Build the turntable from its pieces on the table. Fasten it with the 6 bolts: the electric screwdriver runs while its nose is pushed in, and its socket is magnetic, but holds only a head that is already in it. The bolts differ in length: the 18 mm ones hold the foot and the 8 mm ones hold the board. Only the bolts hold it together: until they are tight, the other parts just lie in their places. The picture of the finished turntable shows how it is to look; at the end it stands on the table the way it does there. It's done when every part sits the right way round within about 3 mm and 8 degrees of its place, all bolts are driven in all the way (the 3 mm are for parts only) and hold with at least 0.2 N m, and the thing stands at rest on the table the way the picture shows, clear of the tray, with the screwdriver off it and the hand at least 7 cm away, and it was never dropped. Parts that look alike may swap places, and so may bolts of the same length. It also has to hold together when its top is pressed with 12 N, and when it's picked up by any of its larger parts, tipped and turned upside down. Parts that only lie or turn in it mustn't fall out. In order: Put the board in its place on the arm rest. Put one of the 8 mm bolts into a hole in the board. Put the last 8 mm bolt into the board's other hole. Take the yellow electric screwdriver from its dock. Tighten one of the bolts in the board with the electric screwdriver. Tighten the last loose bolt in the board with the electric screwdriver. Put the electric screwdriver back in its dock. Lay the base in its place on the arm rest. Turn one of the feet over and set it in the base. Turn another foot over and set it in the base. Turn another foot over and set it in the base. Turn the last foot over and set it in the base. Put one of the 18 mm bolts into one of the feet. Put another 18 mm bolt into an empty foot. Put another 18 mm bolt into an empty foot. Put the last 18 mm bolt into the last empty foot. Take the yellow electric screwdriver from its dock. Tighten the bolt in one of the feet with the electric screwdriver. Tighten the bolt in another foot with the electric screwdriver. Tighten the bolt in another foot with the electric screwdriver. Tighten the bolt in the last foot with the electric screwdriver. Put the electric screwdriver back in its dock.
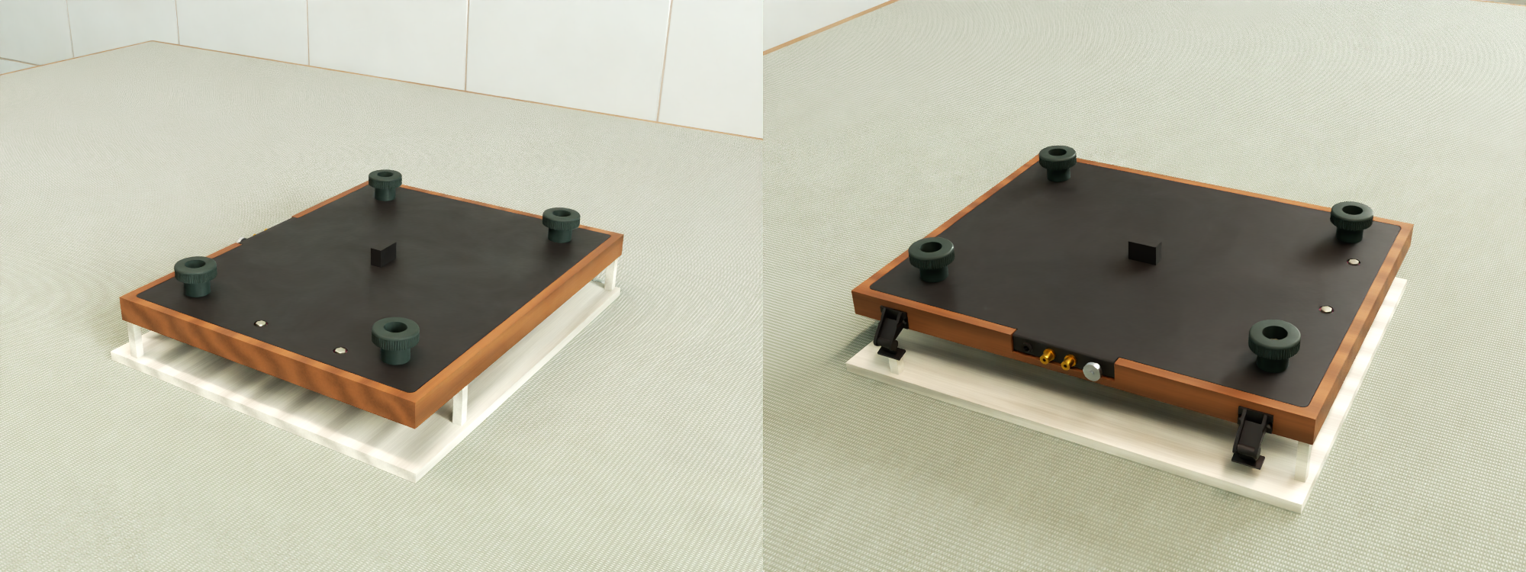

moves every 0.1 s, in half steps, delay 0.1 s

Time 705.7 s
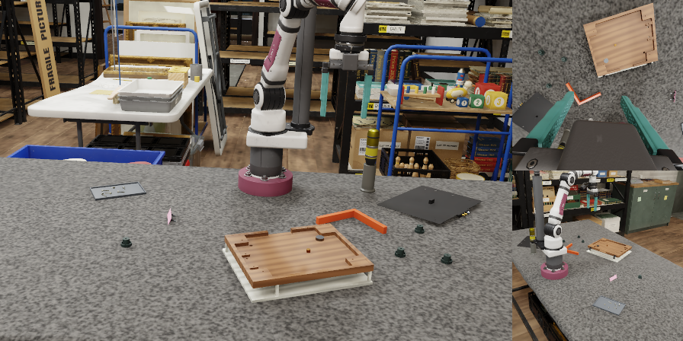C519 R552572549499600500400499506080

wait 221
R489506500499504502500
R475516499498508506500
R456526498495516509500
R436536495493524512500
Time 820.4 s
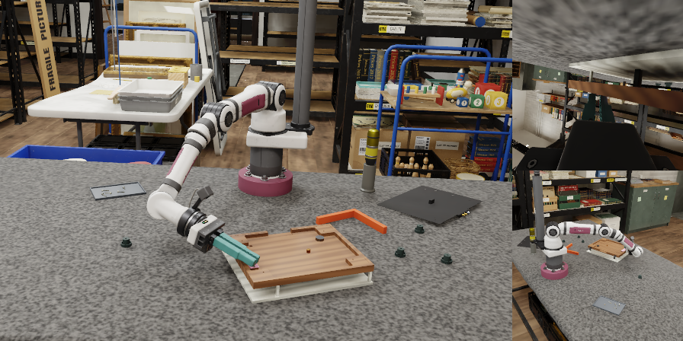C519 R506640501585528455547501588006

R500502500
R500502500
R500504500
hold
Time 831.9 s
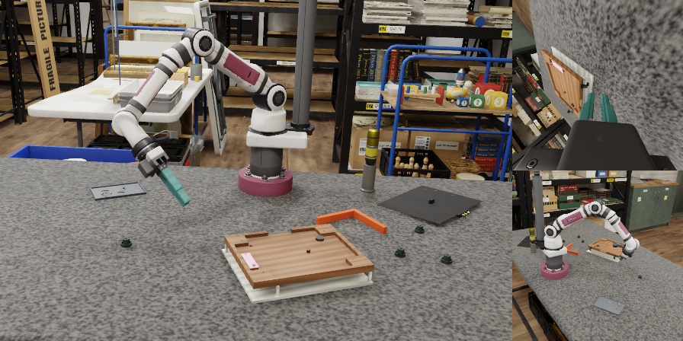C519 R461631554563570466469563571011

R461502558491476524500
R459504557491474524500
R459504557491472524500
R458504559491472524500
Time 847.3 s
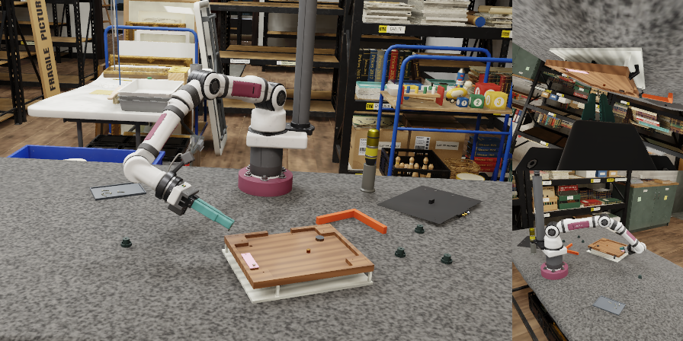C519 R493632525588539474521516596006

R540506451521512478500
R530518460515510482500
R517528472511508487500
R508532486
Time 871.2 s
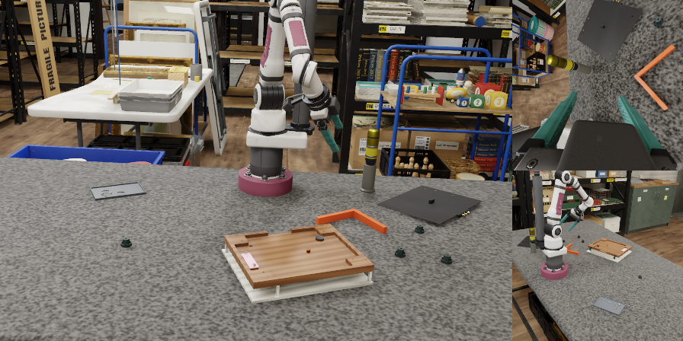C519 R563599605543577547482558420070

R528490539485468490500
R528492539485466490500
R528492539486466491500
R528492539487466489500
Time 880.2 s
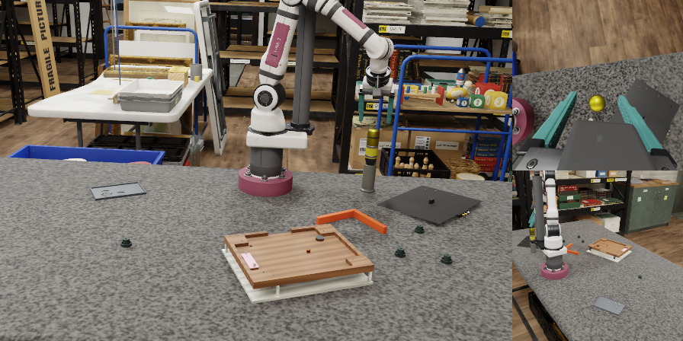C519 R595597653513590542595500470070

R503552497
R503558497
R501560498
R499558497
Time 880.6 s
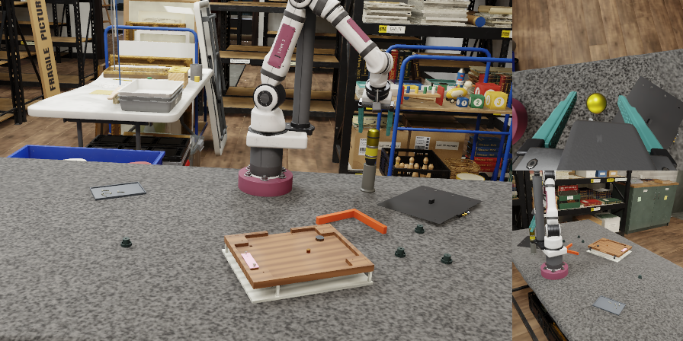C519 R596608653513589543595501470070

R498552499
R498544499
R500534500
R500524500
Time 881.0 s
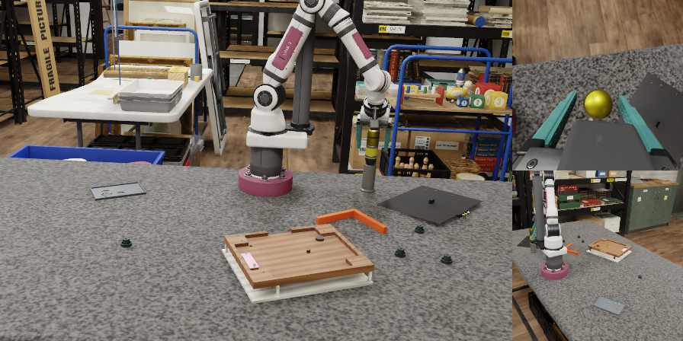C519 R596619653513589543595501470070

hold
hold
R500500500
R500500500500500500460
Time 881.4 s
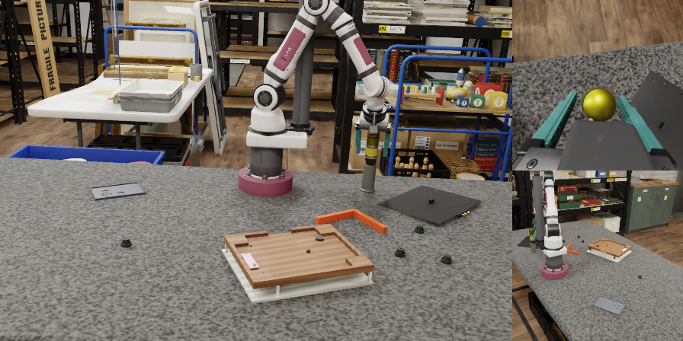C519 R595622653513590543595500470070

R500500500500500500460
R500500500500500500460
R500500500
R500500500500500500460
R500500500500500500460
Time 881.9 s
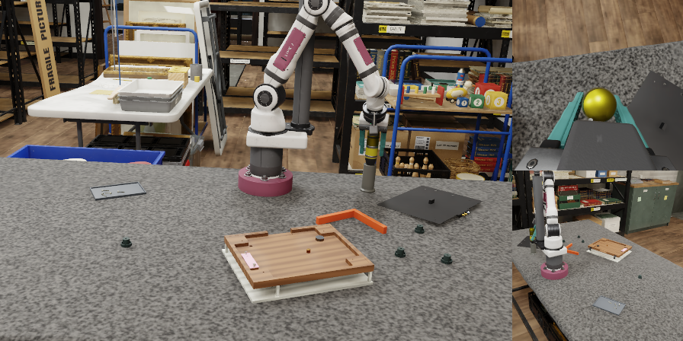C519 R595622653513590543595500470040

hold
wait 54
R500490500
R500468500
R502446501
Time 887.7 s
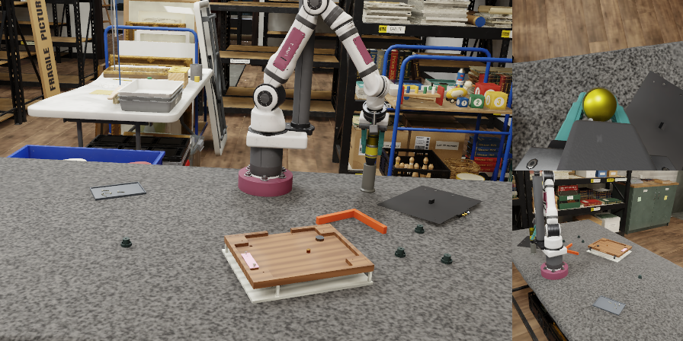C519 R595621653513590542595500470037

R502430501
R500422500
R500424500
R493430489500502500500
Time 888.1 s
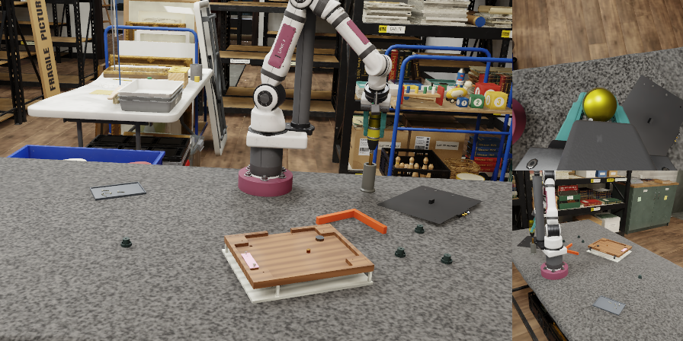C519 R595606653514590542595500469037

R480442469499508502500
R464458448498516506500
R453478431495522507500
R447490420493526506500
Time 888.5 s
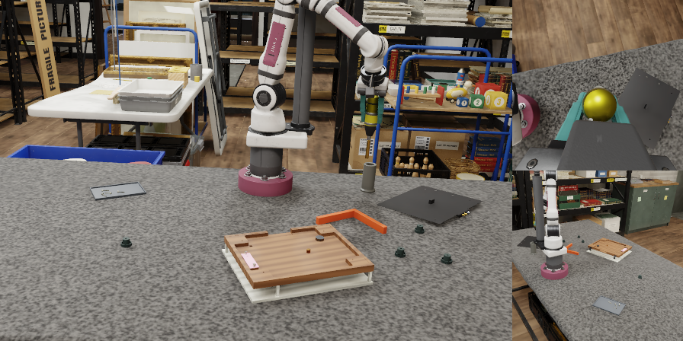C519 R590595644516591540592501461037

R443494414493526506500
R440492415493526506500
R440492415493528506500
R442494416493528506500
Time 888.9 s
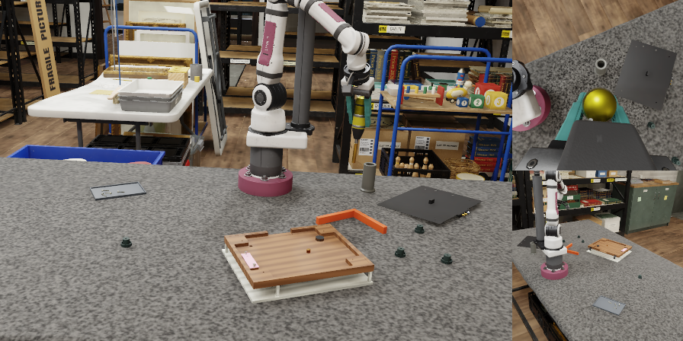C519 R578593626520592533582502443037

R444498417493526506500
R446500417494526504500
R449500421496526505500
R454500429496524505500
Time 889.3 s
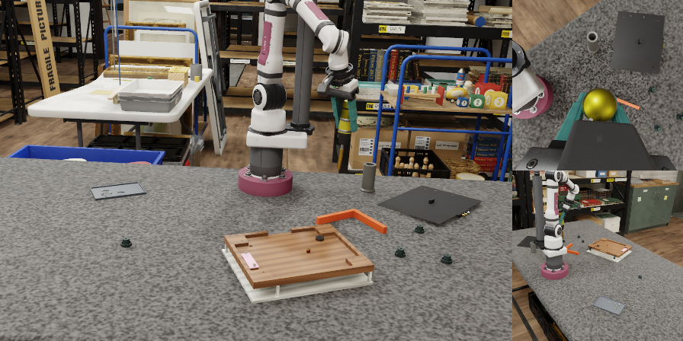C519 R566593607524594525569502428037

R460500438495520502500
R460502438496520500500
R454506429497524501500
R447508420497528501500
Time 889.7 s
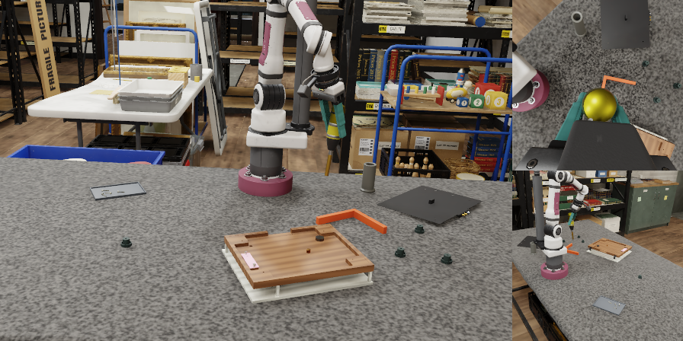C519 R557593593527594519556501417037

R444506417496528500500
R442506416496528500500
R444506417497530501500
R445506415498530499500
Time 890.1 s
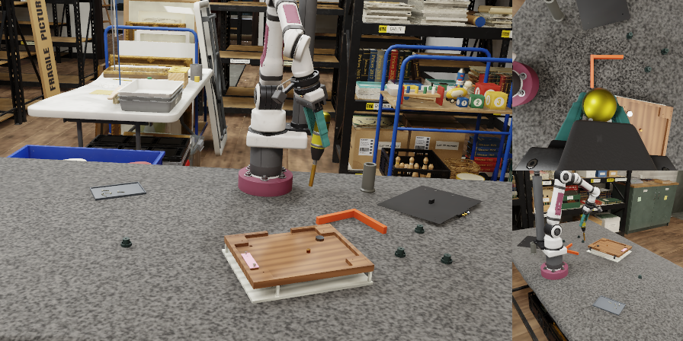C519 R545595575530594512538500407037

R443508414497528497500
R441510413497528497500
R441510413497528497500
R440510415497528497500
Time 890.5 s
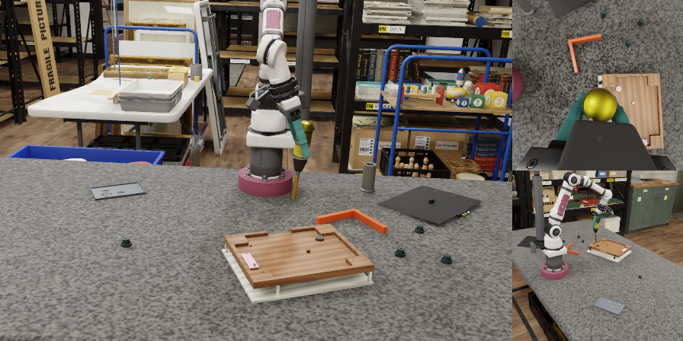C519 R533597556535594505518499402037

R442510416497530497500
R446512417500530496500
R446514417500528496500
R444516417498528495500
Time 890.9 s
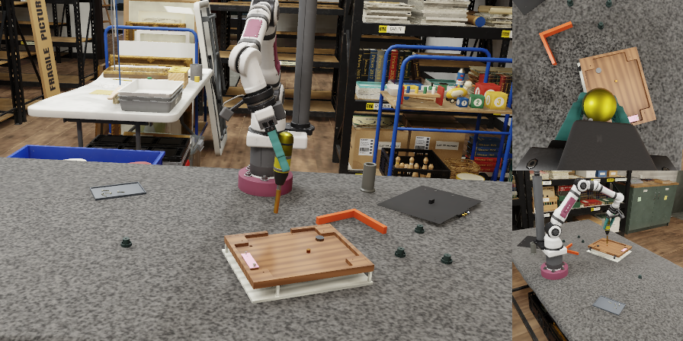C519 R521599537538592498497499400037

R445516415498528493500
R446518417498528493500
R447522424498526493500
R460526442498520493500
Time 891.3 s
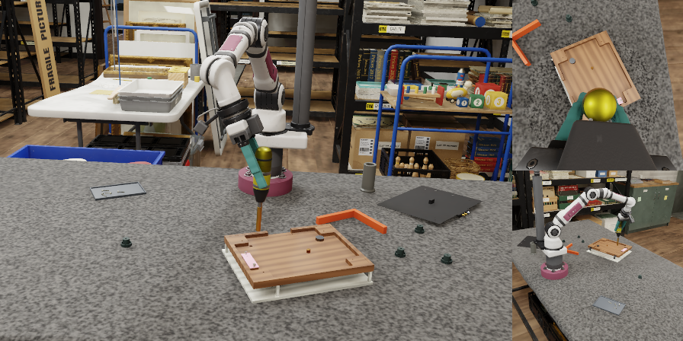C519 R510603519541591490477500403037

R477532465
R492526486498504499500
R498512495
hold
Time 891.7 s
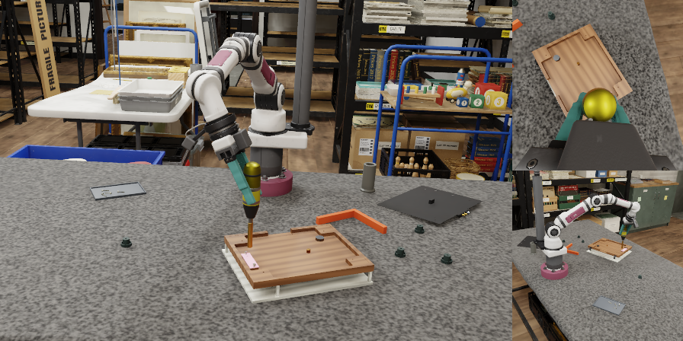C519 R506608513543589487470500405037

hold
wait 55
R497500501
R495502502
R495502502
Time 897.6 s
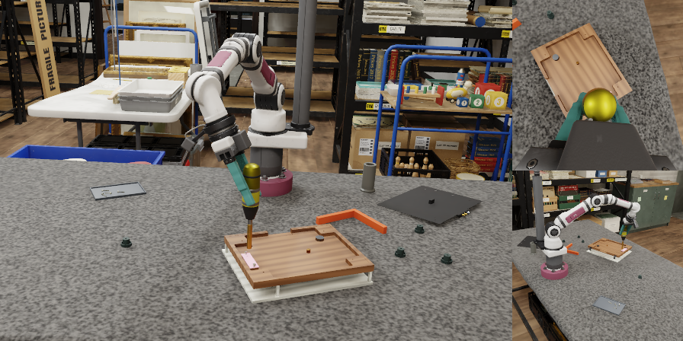C519 R505609513543589487470500405037

R495502502499500502500
R493504502
R493504502
hold
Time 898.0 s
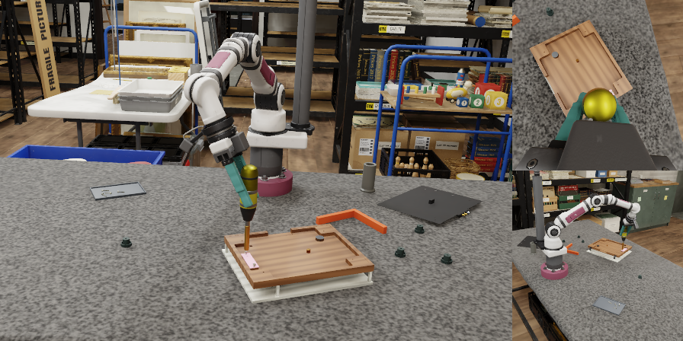C519 R504610513542590487470500405037

hold
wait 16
R498500499
R498502499
R499502502
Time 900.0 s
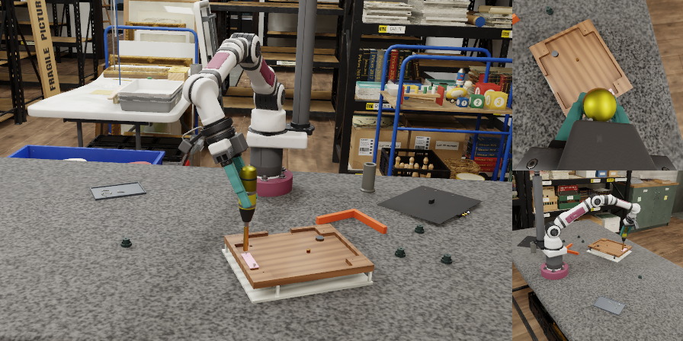C519 R504610513542590487470500405037

R499502502
R500502500
R500504500
hold
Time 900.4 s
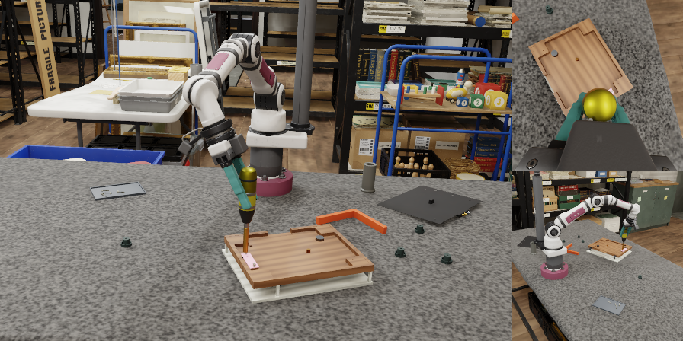C519 R504611513542590486470500405037

R500504500
hold
hold
hold
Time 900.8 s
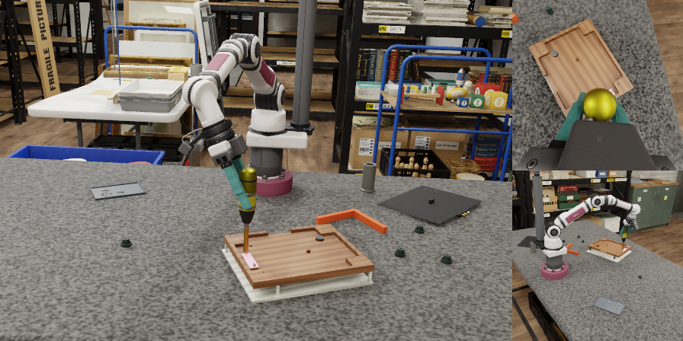C519 R504611513543590487470500405037

hold
hold
hold
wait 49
R500506500
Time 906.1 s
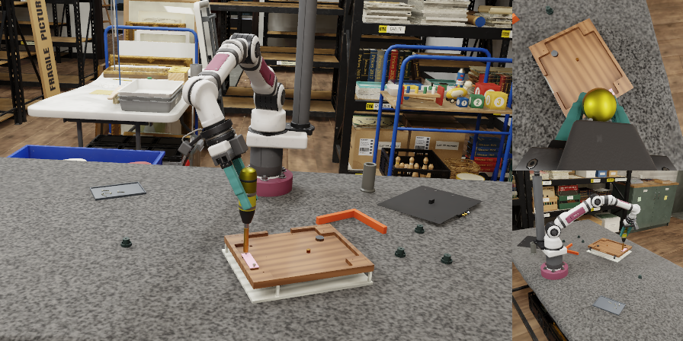C519 R504611513543590487470500405037

R501508498
R501510498
R501510498
hold
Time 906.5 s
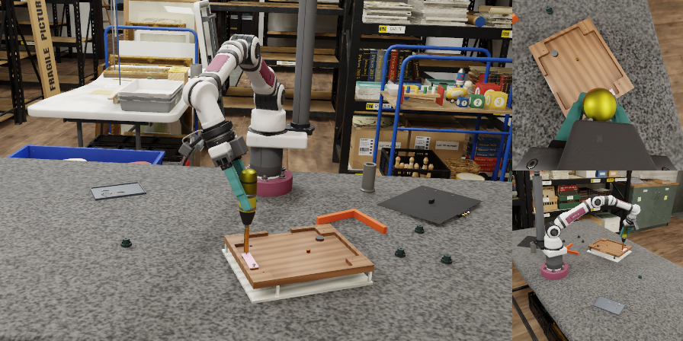C519 R504612513543590487470500405037

hold
hold
hold
hold
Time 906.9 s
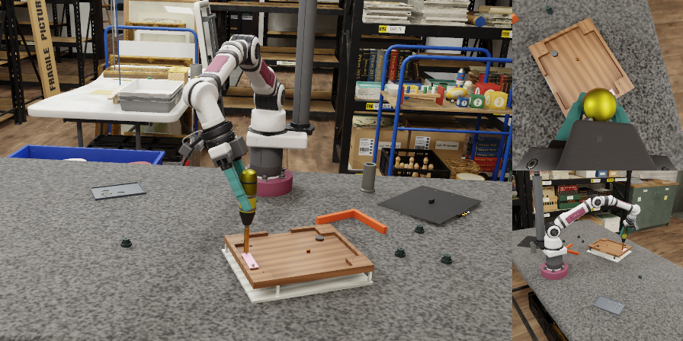C519 R504612513543590487470500405037

hold
hold
hold
hold
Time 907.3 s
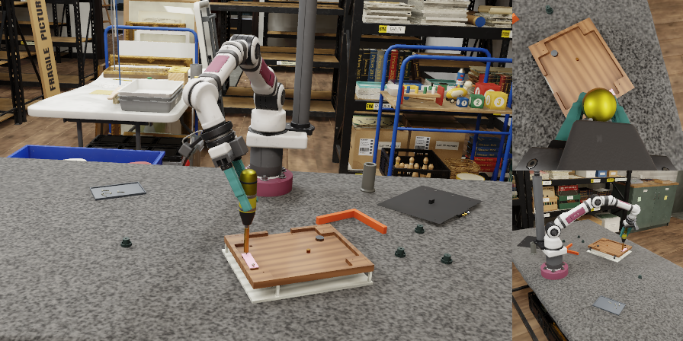C519 R504612513543590487470500405037

hold
hold
hold
hold
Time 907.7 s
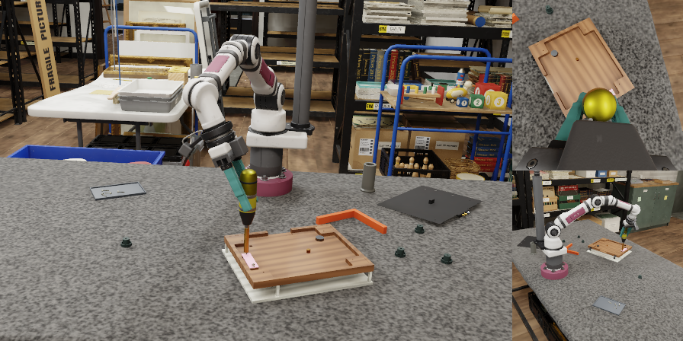C519 R504612513543590487470500405037

hold
R499508497
hold
R498510499
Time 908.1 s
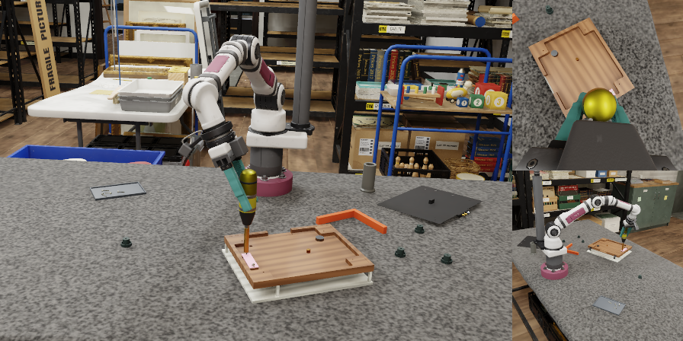C519 R504612513543590487470501405037

hold
hold
hold
hold
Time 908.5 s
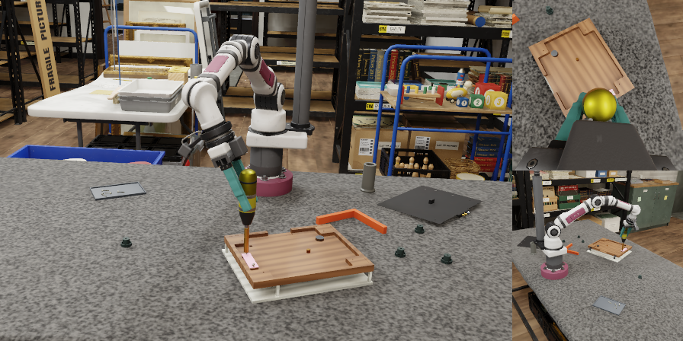C519 R504612513543589487470501405037

hold
hold
hold
hold
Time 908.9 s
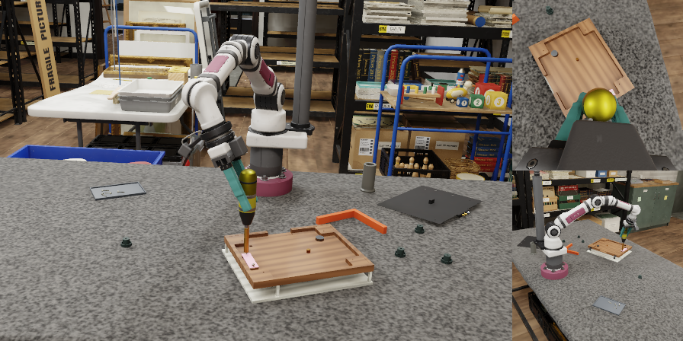C519 R504612513543589487470501405037

hold
hold
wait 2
R501508498
R501506498
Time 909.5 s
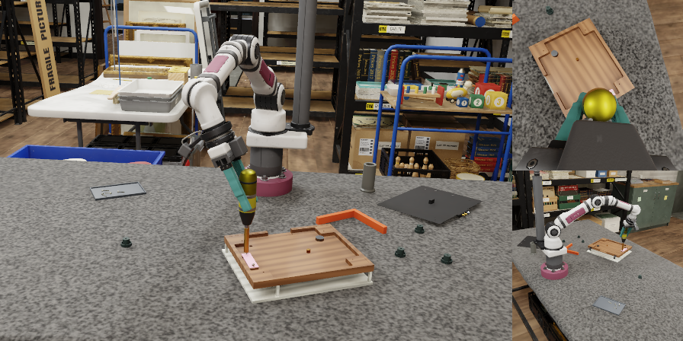C519 R504612513543589487470501405037

R501504498
R500500500
R500498500
R498498499
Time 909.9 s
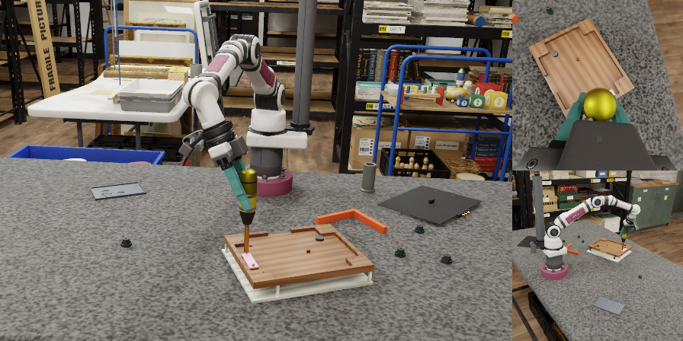C519 R504612513543590487470500405037

hold
hold
hold
hold
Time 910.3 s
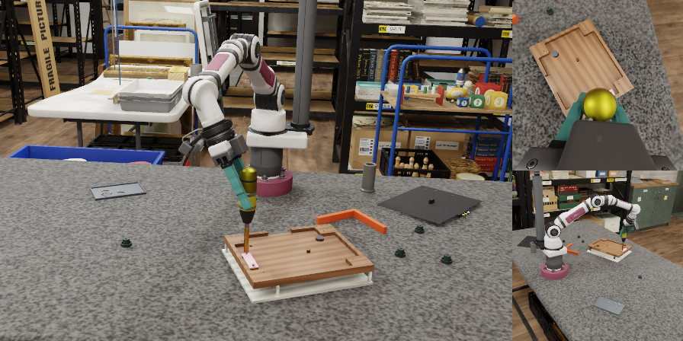C519 R504611513543589487470500405037

hold
hold
hold
hold
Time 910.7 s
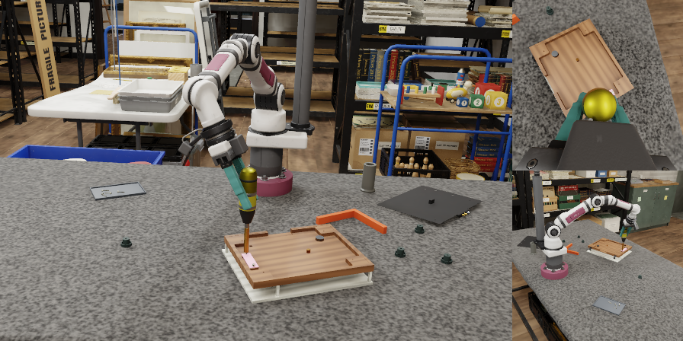C519 R504611513543589487470500405037

hold
hold
hold
hold
